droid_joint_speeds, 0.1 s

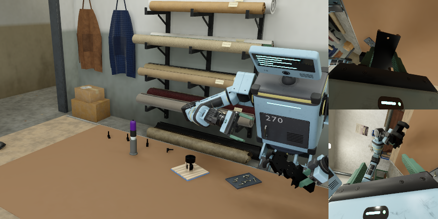R joints 70 58 -43 126 -57 26 -169, 464 -93 263, 26 97 -2, 47 -15 -87, 100. L joints 104 40 -68 72 115 -89 -50, 574 194 143, -22 -61 -76, 95 5 -31, 47. Torso joints 362. Base. Camera 1867 340 822, -80 -51 -31, -54 84 2

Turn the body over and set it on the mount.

[-0.05, -0.03, 0.04, -0.02, 0.05, 0.02, -0.07, 0.09, -0.17, 0.16, 0.06, 0.49, 0.44, 0.41, 0.79, 0.66, 0.002, 0.000, 0.000, 0.00]
